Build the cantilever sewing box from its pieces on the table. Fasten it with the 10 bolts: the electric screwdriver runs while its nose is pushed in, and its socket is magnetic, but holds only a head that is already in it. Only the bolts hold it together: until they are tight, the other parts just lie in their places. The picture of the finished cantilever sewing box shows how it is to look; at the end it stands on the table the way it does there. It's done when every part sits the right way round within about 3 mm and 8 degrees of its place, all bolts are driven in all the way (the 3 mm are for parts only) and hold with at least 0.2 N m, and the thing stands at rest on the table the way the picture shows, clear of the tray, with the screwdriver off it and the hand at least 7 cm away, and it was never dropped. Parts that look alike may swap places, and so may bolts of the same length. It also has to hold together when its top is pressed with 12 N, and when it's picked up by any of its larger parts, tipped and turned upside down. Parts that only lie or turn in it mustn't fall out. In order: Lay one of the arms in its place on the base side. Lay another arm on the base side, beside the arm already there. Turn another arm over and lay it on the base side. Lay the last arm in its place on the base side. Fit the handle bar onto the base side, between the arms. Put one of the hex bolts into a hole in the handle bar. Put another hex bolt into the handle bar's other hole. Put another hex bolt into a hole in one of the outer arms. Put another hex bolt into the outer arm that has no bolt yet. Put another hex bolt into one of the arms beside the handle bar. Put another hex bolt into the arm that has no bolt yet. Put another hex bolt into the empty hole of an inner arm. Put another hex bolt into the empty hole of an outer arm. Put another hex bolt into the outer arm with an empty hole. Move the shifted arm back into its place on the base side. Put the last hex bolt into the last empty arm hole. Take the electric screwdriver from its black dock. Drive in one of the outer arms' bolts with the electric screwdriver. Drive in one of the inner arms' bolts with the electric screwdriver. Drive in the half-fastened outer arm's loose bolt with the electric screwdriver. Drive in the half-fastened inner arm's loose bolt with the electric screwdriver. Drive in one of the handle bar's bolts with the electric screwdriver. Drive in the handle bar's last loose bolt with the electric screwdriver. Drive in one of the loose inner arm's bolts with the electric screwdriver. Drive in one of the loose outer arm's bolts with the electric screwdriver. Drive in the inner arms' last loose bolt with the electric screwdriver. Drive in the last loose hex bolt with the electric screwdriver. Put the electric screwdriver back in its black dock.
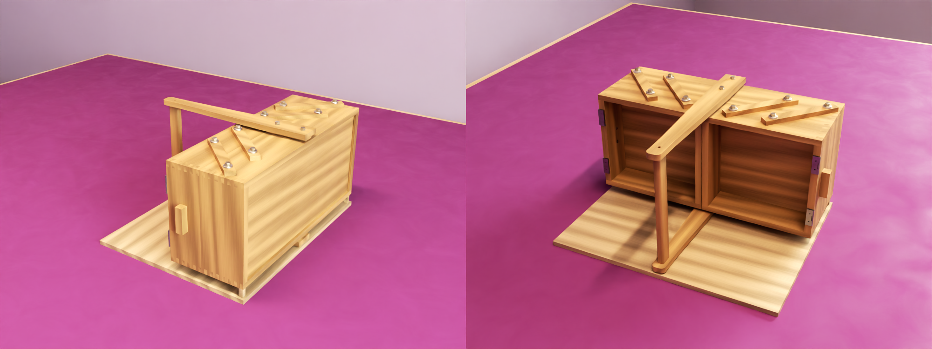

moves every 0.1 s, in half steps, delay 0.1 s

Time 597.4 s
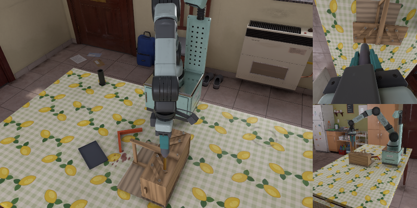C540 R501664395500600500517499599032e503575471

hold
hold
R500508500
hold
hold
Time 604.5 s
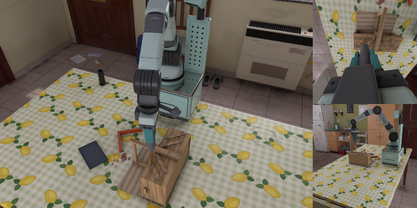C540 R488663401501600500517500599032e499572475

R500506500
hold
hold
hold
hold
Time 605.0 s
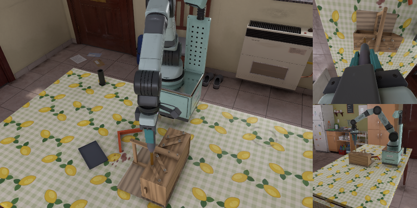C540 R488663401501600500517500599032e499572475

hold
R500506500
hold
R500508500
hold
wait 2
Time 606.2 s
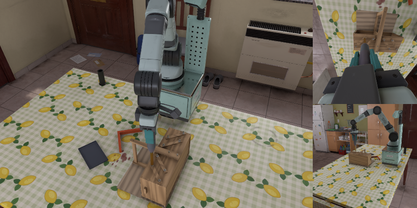C540 R488664401500600500517499599032e499572475

hold
hold
hold
hold
hold
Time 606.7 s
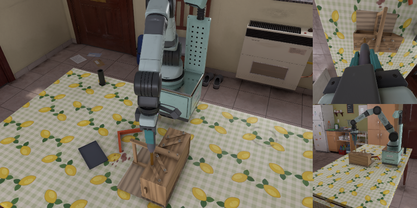C540 R488664401501600500517499599032e499572475

hold
hold
R500508500
hold
hold
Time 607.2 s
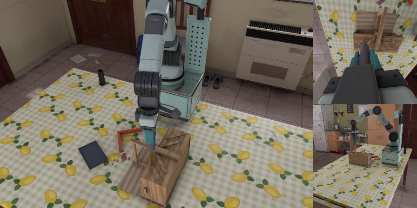C540 R488664401500600500517499599032e499572475

hold
hold
R500508500
hold
hold
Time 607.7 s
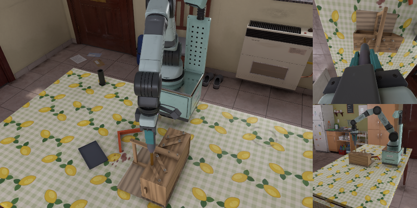C540 R488664401500600500517499599032e499572475

hold
hold
R500508500
hold
hold
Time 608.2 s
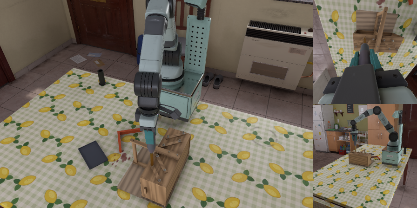C540 R488665401500600501517499599032e499572474

hold
hold
R500508500
hold
hold
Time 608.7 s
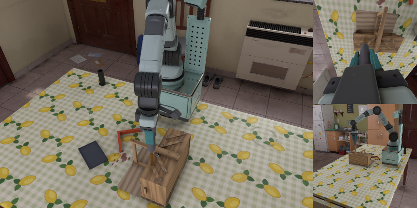C540 R488665401500600501517499599032e499572474

hold
hold
hold
R500508500
hold
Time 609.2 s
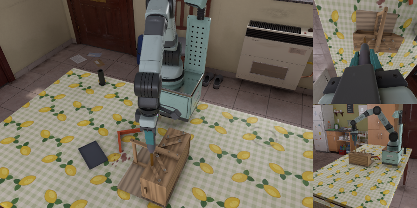C540 R488665401500600501517499599032e499572474

hold
hold
hold
hold
hold
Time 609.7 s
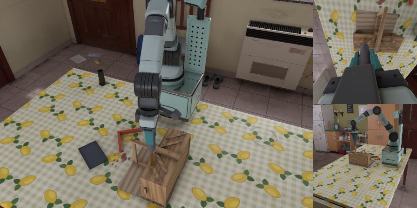C540 R488665401500600501517499599032e499572474

hold
Re536502492
hold
R502506499
hold
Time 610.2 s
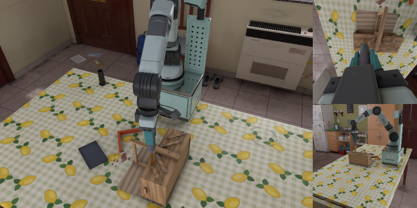C540 R488665401501600500517499599032e503573474

R500508500
hold
hold
R500506500
hold
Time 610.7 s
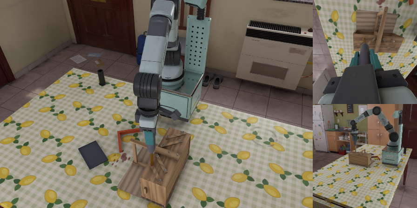C540 R488665401501600501517499599032e503573473

hold
hold
hold
hold
hold
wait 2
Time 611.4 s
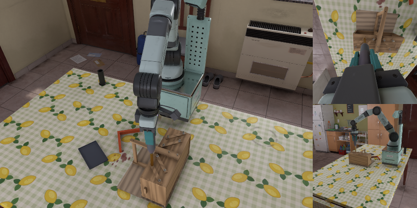C540 R488665401501600500517499599032e503573474

hold
hold
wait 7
R500504500
R500500500
R501492502
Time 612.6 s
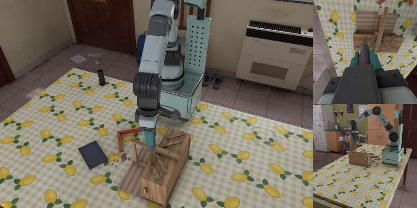C540 R488665401501600500517499599032e503573474

R504482503
R507476510
R512474525
R517482541
R520492548
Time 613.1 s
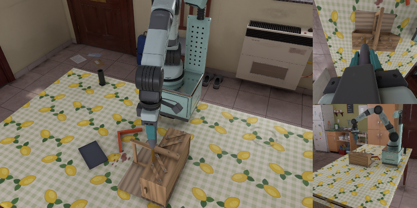C540 R490661405500600500517500599032e504570477

R519498542
R513502527
R506502513
hold
hold
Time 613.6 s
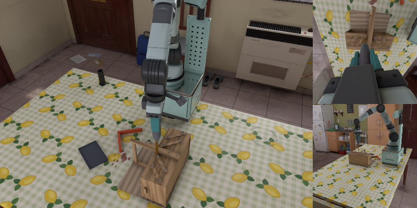C540 R493661412500600500517500599032e506566485

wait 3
R500500500
R500502500
R500504500
R500506500
R500506500
R500506500
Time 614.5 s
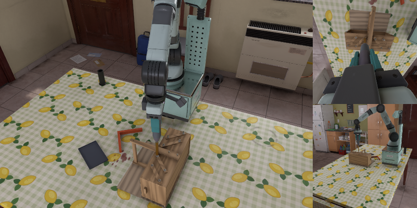C540 R493662413500600500517500599032e506566484

R500506500
R500508500
hold
hold
hold
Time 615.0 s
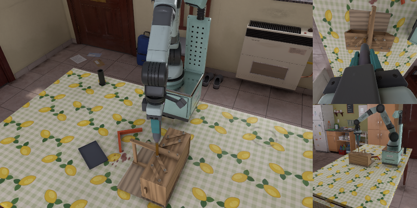C540 R493663412500600500517500599032e506567484

hold
hold
R501506502
hold
R501506502
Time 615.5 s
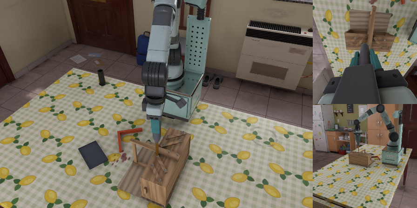C540 R493663412500600500517500599032e506566484

hold
R500506500
hold
R500506500
hold
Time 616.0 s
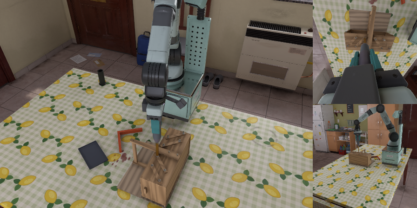C540 R493664412500600500517500599032e506567483

R500508500
hold
hold
hold
hold
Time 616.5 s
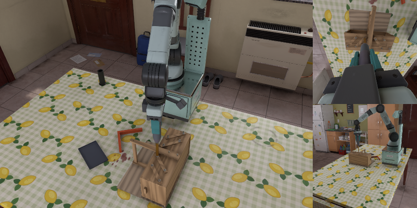C540 R493664412500600500517500599032e506567483

hold
hold
hold
hold
hold
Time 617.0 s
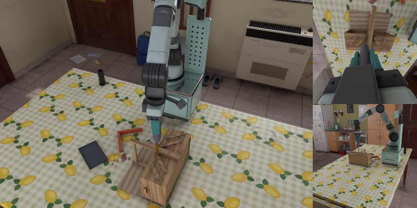C540 R493664412500600500517500599032e506567483

hold
R501506502
hold
R501506502
hold
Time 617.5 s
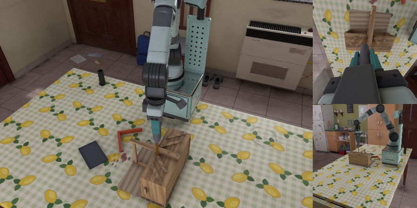C540 R494664412500600500517500599032e506567483

R500508500
hold
hold
hold
hold
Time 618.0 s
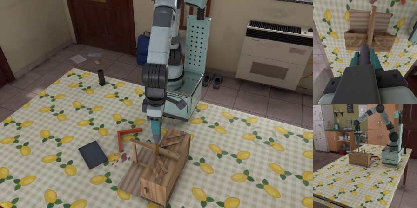C540 R494664412500600500517500599032e506567483

hold
hold
hold
R500508500
hold
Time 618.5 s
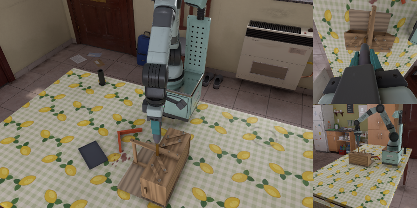C540 R494665412500600500517500599032e506567483

hold
hold
hold
hold
hold
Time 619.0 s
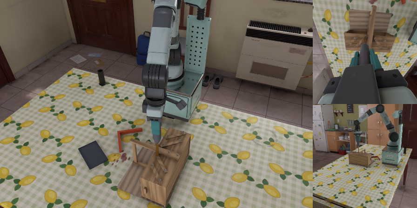C540 R493665412500600500517500599032e506567483

R501506502
hold
hold
R498508501
hold
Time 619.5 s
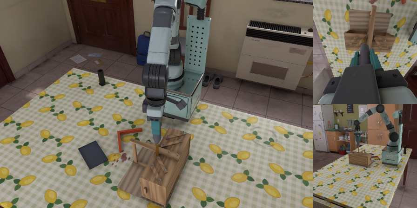C540 R494665412500600500517500599032e506567483

R500506500
hold
hold
hold
hold
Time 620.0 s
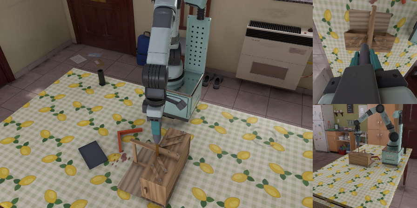C540 R493665412500600500517500599032e506567483

hold
hold
hold
hold
R501506502
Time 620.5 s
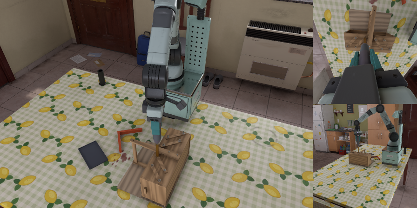C540 R493665412500600500516500599032e506567483

hold
hold
R500506500
Re511502495
hold
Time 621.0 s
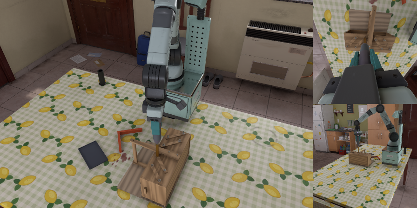C540 R493665412500600500517500599032e506567483

hold
hold
hold
hold
hold
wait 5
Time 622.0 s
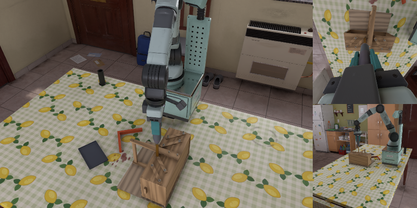C540 R493665412500600500517500599032e507567483

hold
hold
hold
hold
hold
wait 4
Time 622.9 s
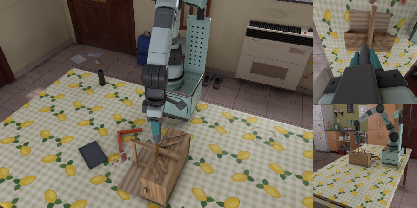C540 R493665412500600500517500599032e507567483

hold
hold
hold
hold
hold
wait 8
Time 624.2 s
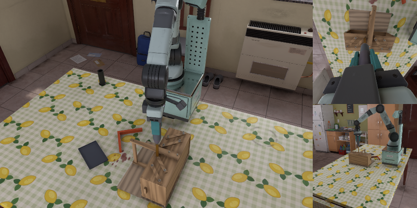C540 R493665412500600500517500599032e507567483

hold
hold
hold
hold
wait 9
R500502500
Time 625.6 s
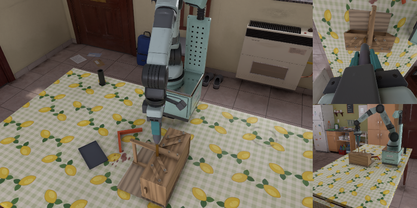C540 R493665412500600500517500599032e507567483

R501496502
R501486502
R503476501
R512468501
R527474505
